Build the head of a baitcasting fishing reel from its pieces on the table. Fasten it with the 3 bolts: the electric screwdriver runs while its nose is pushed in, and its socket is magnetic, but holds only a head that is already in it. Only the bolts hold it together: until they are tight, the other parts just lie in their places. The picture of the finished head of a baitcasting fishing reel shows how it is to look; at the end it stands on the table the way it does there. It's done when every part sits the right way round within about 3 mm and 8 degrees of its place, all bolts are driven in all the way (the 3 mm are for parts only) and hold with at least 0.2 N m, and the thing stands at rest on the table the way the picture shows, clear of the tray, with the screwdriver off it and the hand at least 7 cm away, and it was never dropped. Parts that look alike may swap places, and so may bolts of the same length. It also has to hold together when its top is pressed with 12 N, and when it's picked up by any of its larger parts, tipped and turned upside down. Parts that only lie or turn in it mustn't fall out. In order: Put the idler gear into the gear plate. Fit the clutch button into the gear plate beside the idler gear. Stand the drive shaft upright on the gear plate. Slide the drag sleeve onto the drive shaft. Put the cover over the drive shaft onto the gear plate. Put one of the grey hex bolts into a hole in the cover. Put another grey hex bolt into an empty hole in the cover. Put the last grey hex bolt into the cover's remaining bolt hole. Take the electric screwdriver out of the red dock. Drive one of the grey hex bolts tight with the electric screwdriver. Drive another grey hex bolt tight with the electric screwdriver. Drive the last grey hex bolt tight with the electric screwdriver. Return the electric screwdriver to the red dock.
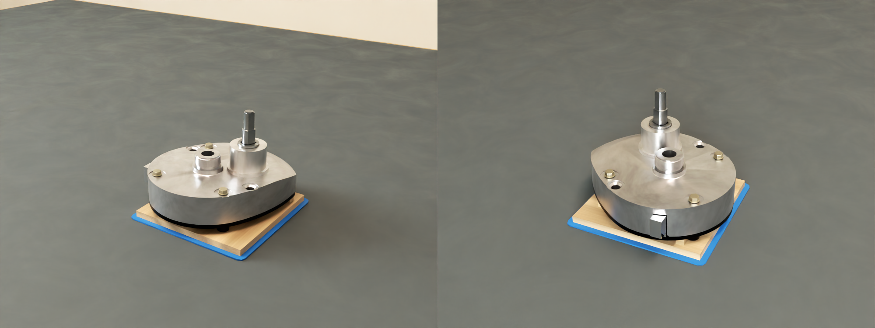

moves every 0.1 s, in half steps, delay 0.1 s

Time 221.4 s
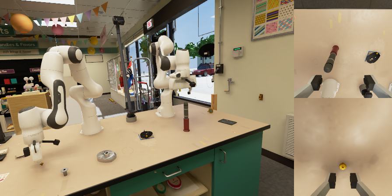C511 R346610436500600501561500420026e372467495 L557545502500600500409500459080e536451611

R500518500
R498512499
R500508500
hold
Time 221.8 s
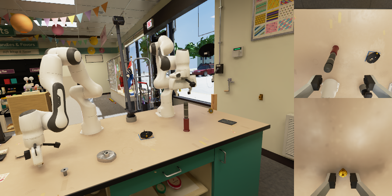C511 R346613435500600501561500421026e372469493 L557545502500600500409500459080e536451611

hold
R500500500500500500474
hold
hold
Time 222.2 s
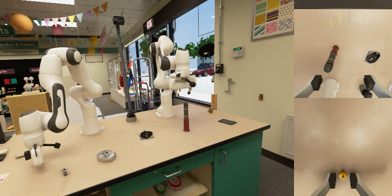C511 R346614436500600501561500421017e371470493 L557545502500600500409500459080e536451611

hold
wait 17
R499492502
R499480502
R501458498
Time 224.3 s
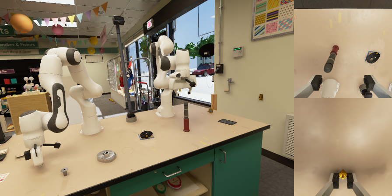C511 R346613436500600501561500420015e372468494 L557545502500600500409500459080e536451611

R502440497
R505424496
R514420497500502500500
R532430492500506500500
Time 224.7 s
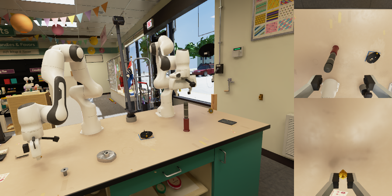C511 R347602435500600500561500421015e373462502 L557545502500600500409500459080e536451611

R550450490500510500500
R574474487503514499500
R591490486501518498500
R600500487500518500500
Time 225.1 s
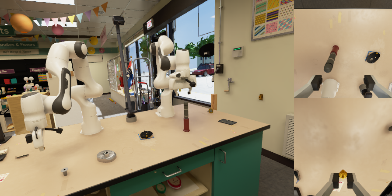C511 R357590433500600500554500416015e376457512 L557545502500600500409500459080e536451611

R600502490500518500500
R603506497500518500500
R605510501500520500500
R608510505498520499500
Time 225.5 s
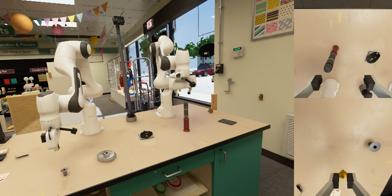C511 R379591432499600501541501409015e381457512 L557545502500600500409500459080e536451611

R605508508498518499500
R603506516500518500500
R601508522501518498500e538504504
R598506527501518498500
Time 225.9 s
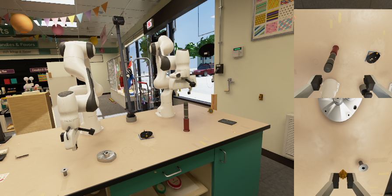C511 R401593434499600501527501404015e388458512 L557545502500600500409500459080e536451611

R596504533500518500500
R595502537500520500500
R598504544500520500500
R597504546500518500500
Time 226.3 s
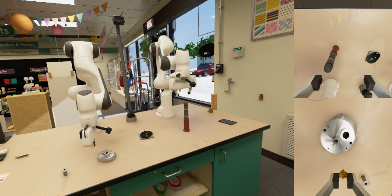C511 R425594442499600501510501401015e397459515 L557545502500600500409500459080e536451611

R593504548500518500500
R589502555501518498500
R588502563501518498500
R584502568500520500500
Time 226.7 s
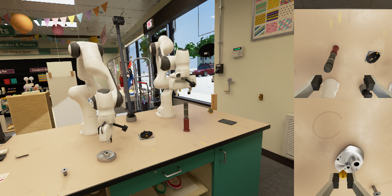C511 R444594453499600501495501400015e402459518 L557545502500600500409500459080e536451611

R582502572500520500500
R578502574500518500500
R574502576501518498500
R570502578501518498500
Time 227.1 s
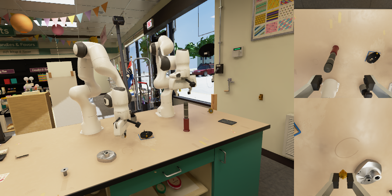C511 R462595469499600501480501402015e407459523 L557545502500600500409500459080e536451611

R565504582500520500500
R560506586500518500500
R554506589500518500500
R544512578501516498500
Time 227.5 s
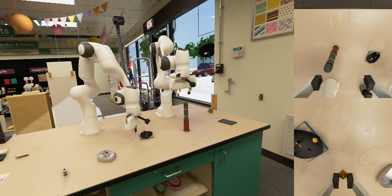C511 R474596485499600501467500405015e410460527 L557545502500600500409500459080e536451611

R535522562501512498500
R522532539
R513536521500504500500
R504532505
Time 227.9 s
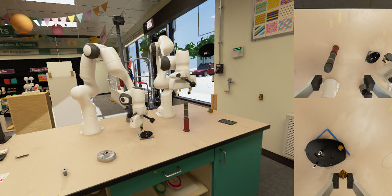C511 R481600498499600501459501409015e416462530 L557545502500600500409500459080e536451611

R501522498
R501510496
hold
hold
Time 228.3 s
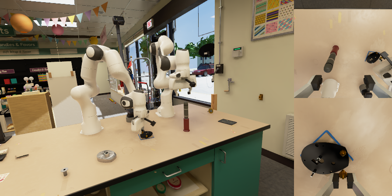C511 R482605499499600501458501409015e420464528 L557545502500600500409500459080e536451611

R500500500
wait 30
R509500497500502500500
R522500493499504497500
R519500493
R509500497
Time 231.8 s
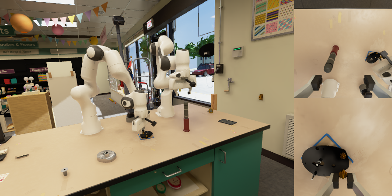C511 R485605498500600501456501410015e421465528 L557545502500600500409500459080e536451611

R503500499
Re503500507
hold
hold
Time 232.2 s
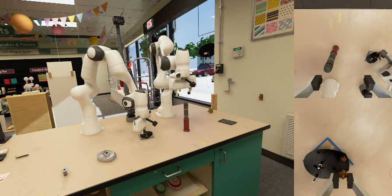C511 R485605498500600501456501410015e422466529 L557545502500600500409500459080e536451611

hold
hold
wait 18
R501508498
R503518495
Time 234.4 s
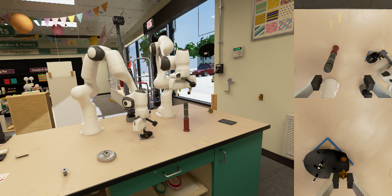C511 R486606497500600501456501410015e422466528 L557545502500600500409500459080e536451611

R502522497
R503520499
R502516501
R503510499
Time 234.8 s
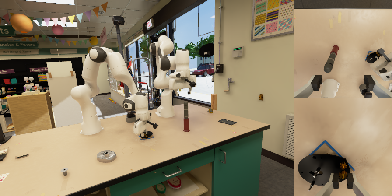C511 R486610497500600501456501410015e425469527 L557545502500600500409500459080e536451611

R502506501
hold
R500506500
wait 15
R499504502
R498502503498500499500
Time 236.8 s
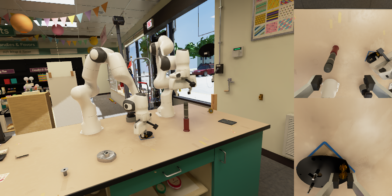C511 R486610497501600501456501410015e425469527 L557545502500600500409500459080e536451611

R496500502
R498500499
R502500497
hold
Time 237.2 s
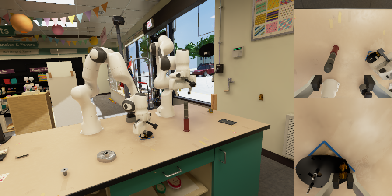C511 R486610497501600500456500410015e425469527 L557545502500600500409500459080e536451611

hold
R501500498
R501502498
hold
hold
R502504501
hold
hold
hold
R503506499
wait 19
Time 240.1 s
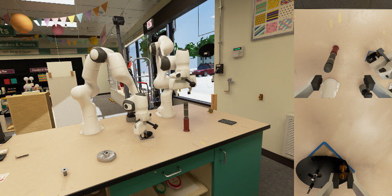C511 R486610497501600500456500410015e426469527 L557545502500600500409500459080e536451611

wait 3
R500504500
R500502500
R499498502
R499494502499504497500
R499490502499512497500
R497492501500524500500
R499496502500538500500
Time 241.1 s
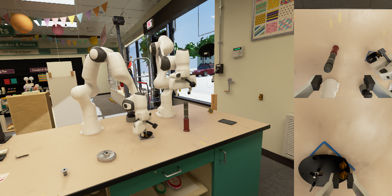C511 R486609497502600500450501413015e425468528 L557545502500600500409500459080e536451611

R502498504500546500500
R502500504500544500500
R502502501499536502500
R500506500500520500500
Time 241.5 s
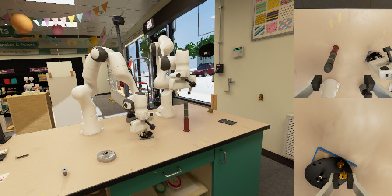C511 R486609498502600499425501434015e425468531 L557545502500600500409500459080e536451611

R500508500500506500500
R498508499
R501504498
hold
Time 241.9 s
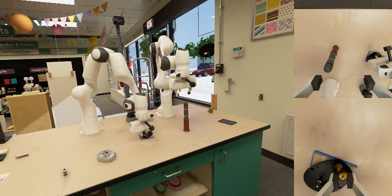C511 R486610498501600499422500438015e427469531 L557545502500600500409500459080e536451611

R504500498
hold
R503500499
hold
R503502499
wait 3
R503504499
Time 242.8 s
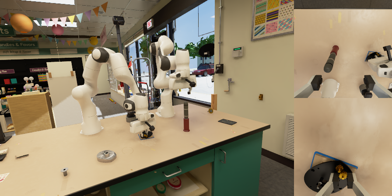C511 R487610497501600499422500438015e427469531 L557545502500600500409500459080e536451611

hold
R501504498
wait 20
R500502500
R500500500
R499496502
R497492501500496500500
R496492499498484499500
R496494499500472500500
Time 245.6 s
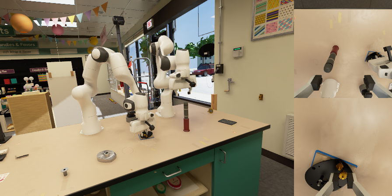C511 R486609497502600499423500436015e426468531 L557545502500600500409500459080e536451611

R498496499500458500500
R499498497500450500500
R498500496500446500500
R499500497500446500500
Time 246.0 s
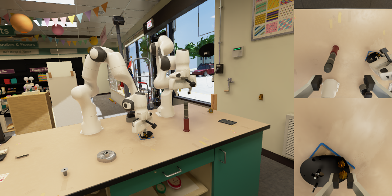C511 R486609497502600499448500414015e425468529 L557545502500600500409500459080e536451611

R501498498500446500500
R501498498500450500500
R499500497500454500500
R499504497501462498500
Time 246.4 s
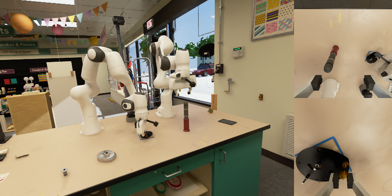C511 R486609496502600500490500401015e423468524 L557545502500600500409500459080e536451611

R498506499501480498500
R498508499500494500500
R500506500
R500506500
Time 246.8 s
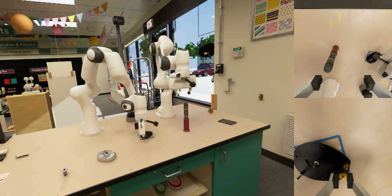C511 R485610496503600500499500400015e423468523 L557545502500600500409500459080e536451611

R501502498500500500500
R501502498
R504500498
hold
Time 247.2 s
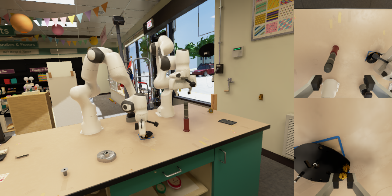C511 R486610496503600500500500400015e423469522 L557545502500600500409500459080e536451611

R503500499
hold
hold
R500502500
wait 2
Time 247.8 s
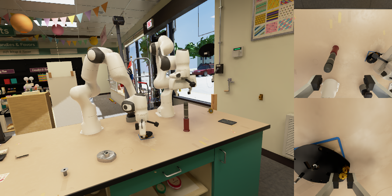C511 R486611496503600500500500400015e424469522 L557545502500600500409500459080e536451611

R499502502
hold
hold
R500502500
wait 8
R500502500
hold
hold
R500502500
R498502499
hold
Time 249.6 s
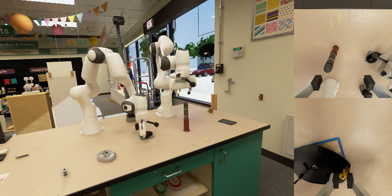C511 R486611496503600500499500400015e424469522 L557545502500600500409500459080e536451611

hold
hold
R500500500
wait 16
R500500500500500500514
R500500500500500500509
hold
hold
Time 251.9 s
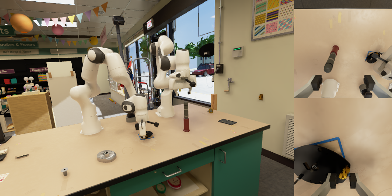C511 R486611496503600500499500400024e424469522 L557545502500600500409500459080e536451611

R500494500
R500480500
R502464501
R502450501
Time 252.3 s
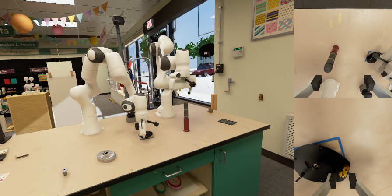C511 R486608496503600500499500400024e421467523 L557545502500600500409500459080e536451611

R502448501
R502454501
R501470503
R499486502
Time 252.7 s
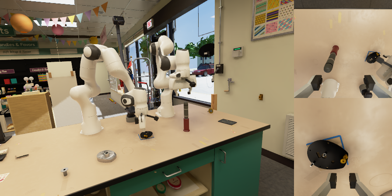C511 R487598496503600500499500400024e415462527 L557545502500600500409500459080e536451611

hold
R500500500
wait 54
R500500500500500500540
R499494497500500500540
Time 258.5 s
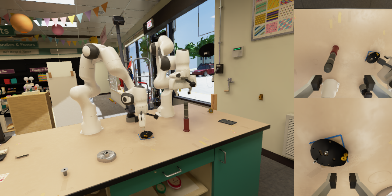C511 R486597497503600500499500400024e414462527 L557545502500600500409500459080e536451611

R498486496500500500540
R493476488500506500539
R487472477499514502500
R476474460499524502500
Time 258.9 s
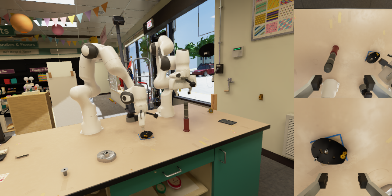C511 R485594495503600500496500400071e411460528 L557545502500600500409500459080e536451611

R466480446499534502500
R452486432499544502500
R444494422497550501500
R441500419497554501500
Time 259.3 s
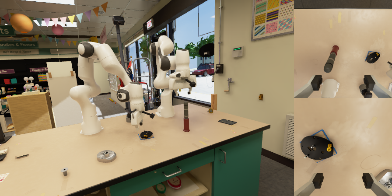C511 R477590482501600498469499405075e407458527 L557545502500600500409500459080e536451611

R440506421496554502500
R439506423496554502500
R436506426497554501500
R431504430497554501500
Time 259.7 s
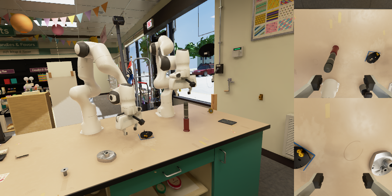C511 R464591465499600496434496425075e405459523 L557545502500600500409500459080e536451611

R424506437498554503500e495502489
R419504441498554503500
R419500441496554502500
R416498439496556502500
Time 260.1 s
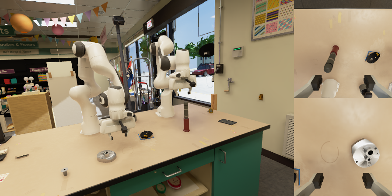C511 R450592453496600495412495453075e404459521 L557545502500600500409500459080e536451611

R412500444496554502500
R406500449497554501500
R403498454497554501500
R401498458498556503500
